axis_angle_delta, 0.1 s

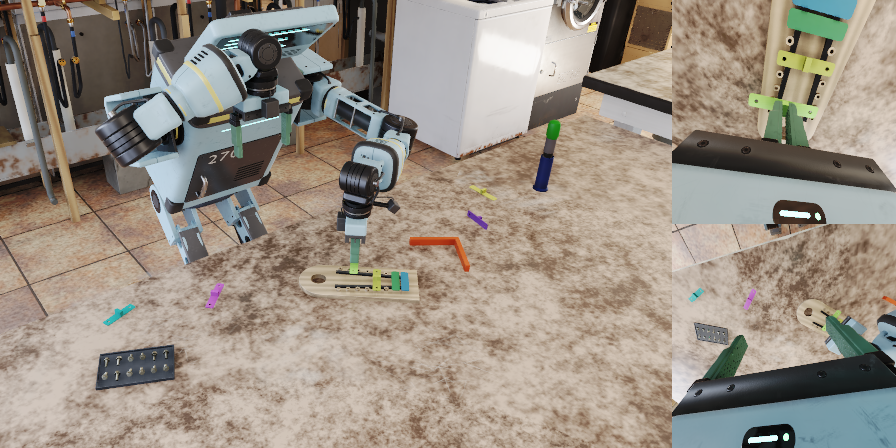R 417 -115 346, 0 -1 -100, 0 100 -1, 110. L 561 40 70, -1 0 -100, 74 -67 -1, 7. Base. Camera 1482 -771 915, -66 54 -53, 62 79 3

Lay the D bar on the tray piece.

right position: 0.0 0.0 0.0
left position: 0.6 -2.0 -0.9; rotation: -0.34 -0.62 0.71 0.7; gripper: 0.0
